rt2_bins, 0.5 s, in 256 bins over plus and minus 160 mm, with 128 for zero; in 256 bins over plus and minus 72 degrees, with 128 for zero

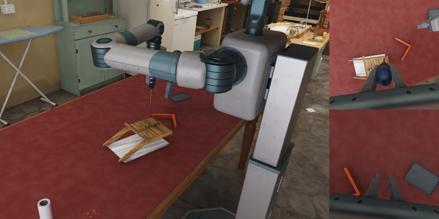R 607 -331 842, 17 2 -99, 6 -100 -1, 26. L 522 -31 1056, 1 0 -100, -28 -96 0, 36. Camera -262 1065 1594, 48 -75 -46, -82 -56 6

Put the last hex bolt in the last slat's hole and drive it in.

0 142 65 116 129 160 77 234 128 128 128 128 128 128 255
